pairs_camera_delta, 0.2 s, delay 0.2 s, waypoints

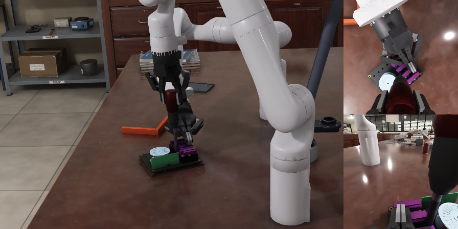R 50 69 1730, 18 61 -77, -98 12 -13, 0. L -1 -53 1665, 13 90 42, 93 3 -36, 37. Camera 1524, -7 -93 -36

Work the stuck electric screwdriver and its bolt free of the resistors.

R: position x=+0 y=+17 z=+8 rotation rx=+2.6 ry=+0.5 rz=-0.2 | L: position x=-5 y=+0 z=-2 rotation rx=-0.4 ry=-1.0 rz=+0.9 grip=-9
